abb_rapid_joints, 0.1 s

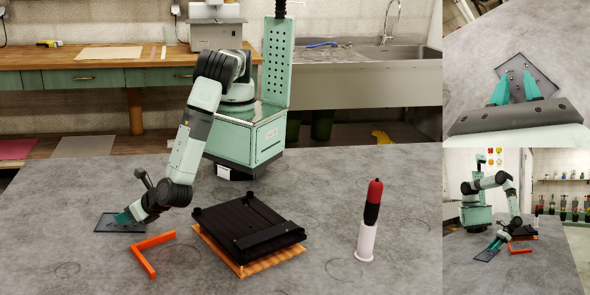R joints -31 74 -16 86 -49 53 -32, 509 -28 42, 11 -81 -57, -99 -14 1, 32. Camera 1141 840 712, -71 -58 -40, -63 78 0
MoveAbsJ [-31.4,73.7,-15.6,85.5,-49.1,52.5,-32.3], vmax, fine, tool0;
g_MoveTo 32.2;

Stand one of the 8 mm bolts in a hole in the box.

MoveAbsJ [-31.8,74.6,-15.7,85.3,-49.6,51.9,-31.8], vmax, fine, tool0;
g_MoveTo 14.2;
